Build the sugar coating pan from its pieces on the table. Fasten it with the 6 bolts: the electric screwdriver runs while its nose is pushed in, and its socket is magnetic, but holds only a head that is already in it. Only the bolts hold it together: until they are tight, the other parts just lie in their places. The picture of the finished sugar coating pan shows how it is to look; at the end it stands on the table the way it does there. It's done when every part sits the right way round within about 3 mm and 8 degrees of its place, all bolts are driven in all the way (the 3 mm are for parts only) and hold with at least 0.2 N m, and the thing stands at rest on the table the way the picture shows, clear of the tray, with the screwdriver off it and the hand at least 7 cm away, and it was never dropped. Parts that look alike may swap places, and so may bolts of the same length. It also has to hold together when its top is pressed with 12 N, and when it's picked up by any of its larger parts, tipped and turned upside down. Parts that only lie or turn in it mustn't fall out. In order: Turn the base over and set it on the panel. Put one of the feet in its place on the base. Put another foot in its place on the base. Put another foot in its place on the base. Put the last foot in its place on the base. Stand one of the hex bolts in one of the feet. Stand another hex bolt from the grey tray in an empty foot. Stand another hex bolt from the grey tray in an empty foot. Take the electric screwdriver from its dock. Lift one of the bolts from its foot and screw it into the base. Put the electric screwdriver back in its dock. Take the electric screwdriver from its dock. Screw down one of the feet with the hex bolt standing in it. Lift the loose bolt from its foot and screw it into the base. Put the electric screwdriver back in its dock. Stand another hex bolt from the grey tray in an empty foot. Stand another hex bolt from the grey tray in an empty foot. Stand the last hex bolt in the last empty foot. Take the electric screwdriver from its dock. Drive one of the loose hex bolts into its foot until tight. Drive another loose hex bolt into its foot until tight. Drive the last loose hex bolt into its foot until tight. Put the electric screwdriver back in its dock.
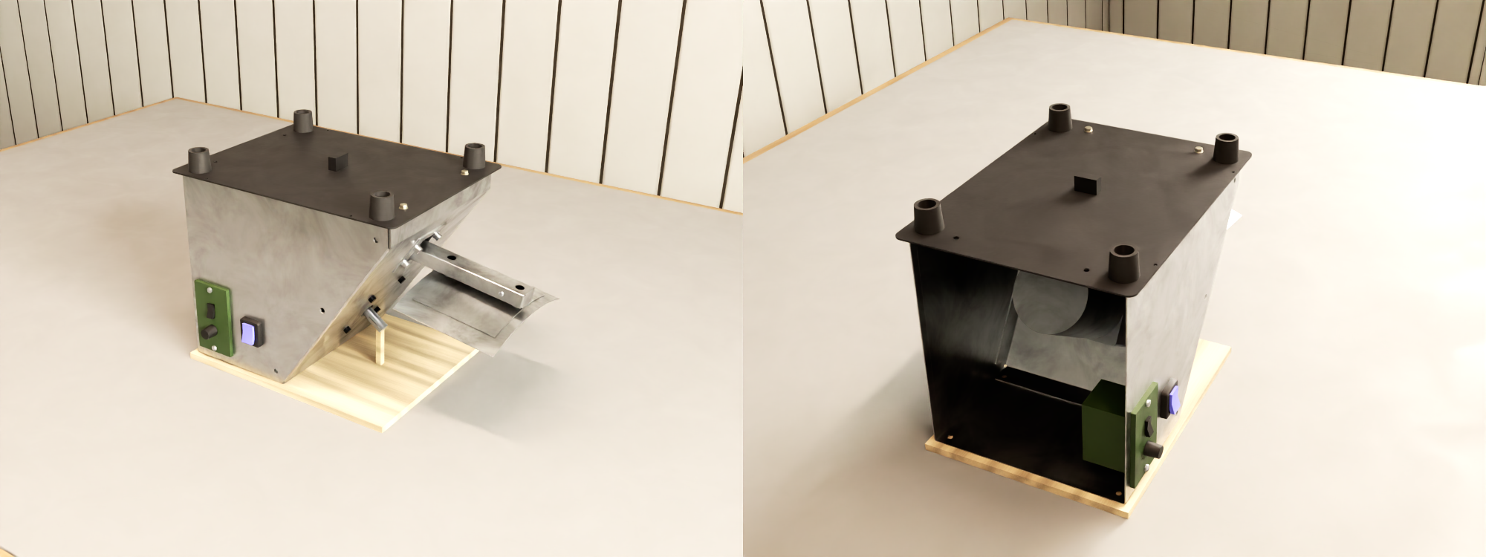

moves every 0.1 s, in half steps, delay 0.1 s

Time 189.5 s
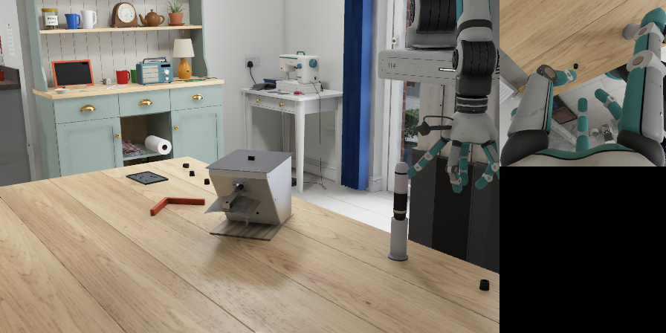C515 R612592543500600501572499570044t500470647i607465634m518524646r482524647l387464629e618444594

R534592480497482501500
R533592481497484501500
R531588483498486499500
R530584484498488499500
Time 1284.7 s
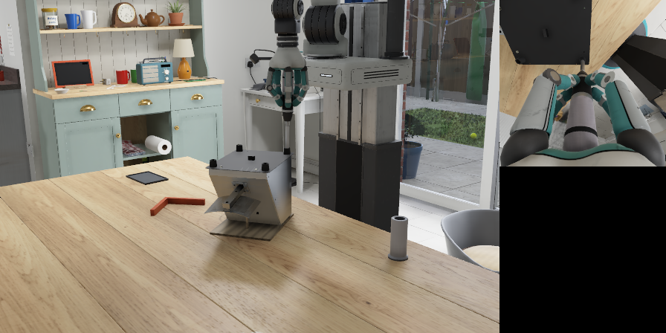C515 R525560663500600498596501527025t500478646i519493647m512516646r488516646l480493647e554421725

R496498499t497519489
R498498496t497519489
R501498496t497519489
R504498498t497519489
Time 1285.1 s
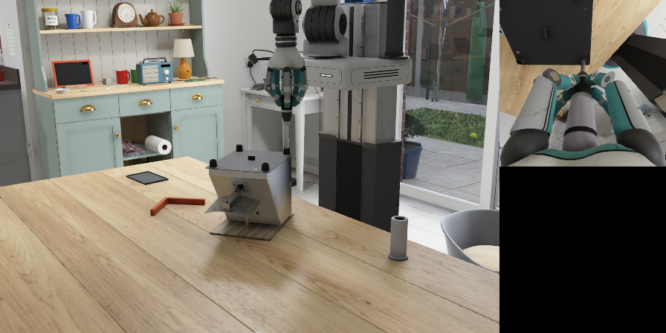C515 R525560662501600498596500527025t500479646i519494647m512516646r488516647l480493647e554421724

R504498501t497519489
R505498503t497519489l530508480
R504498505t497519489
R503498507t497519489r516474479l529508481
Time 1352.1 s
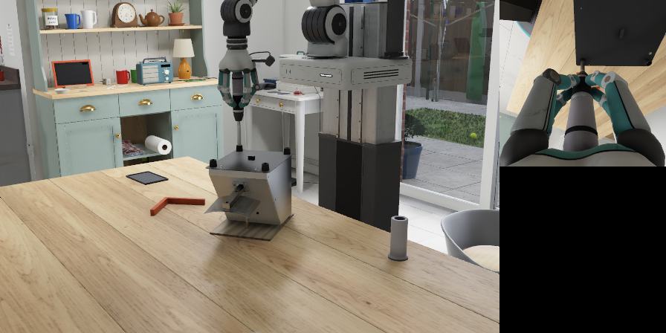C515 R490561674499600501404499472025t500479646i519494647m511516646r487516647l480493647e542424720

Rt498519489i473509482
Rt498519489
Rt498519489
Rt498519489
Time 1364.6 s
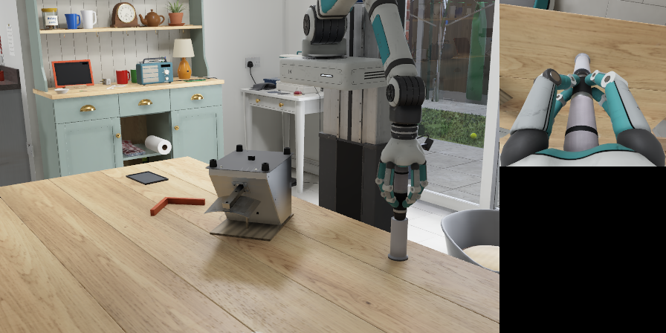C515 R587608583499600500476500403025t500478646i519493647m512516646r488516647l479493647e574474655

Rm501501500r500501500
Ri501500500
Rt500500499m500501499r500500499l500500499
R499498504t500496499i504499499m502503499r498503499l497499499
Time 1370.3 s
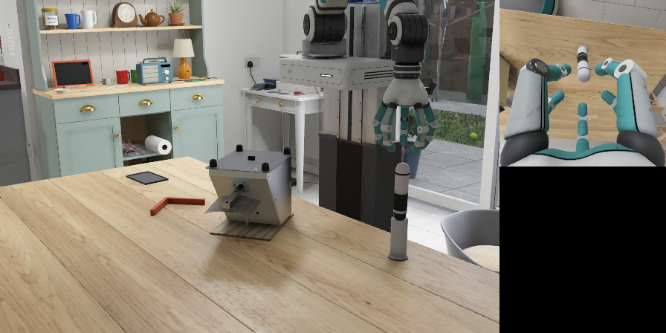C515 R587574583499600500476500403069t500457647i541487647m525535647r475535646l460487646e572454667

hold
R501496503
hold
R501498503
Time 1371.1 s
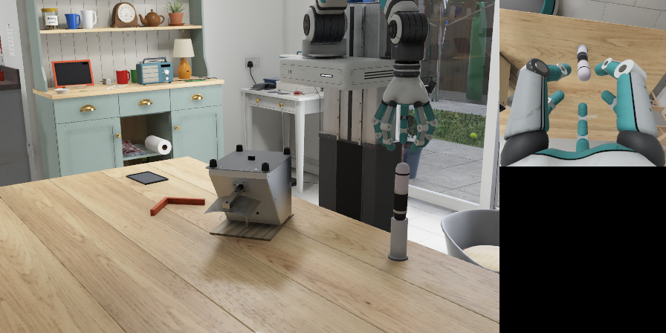C515 R587574583499600500476500403069t500457647i541487647m525535647r475535646l460487646e571454667

hold
hold
hold
hold
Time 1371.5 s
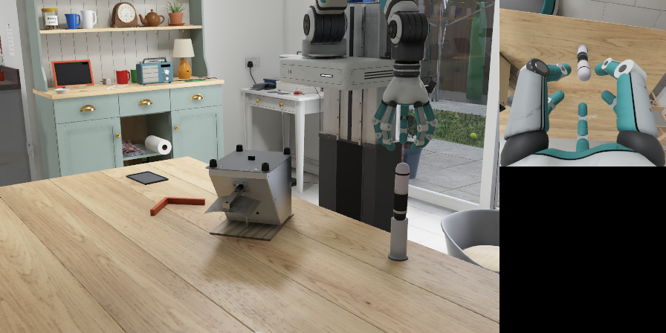C515 R587574583499600500476500403069t500457647i541487647m525535647r475535646l460487646e571454667

done
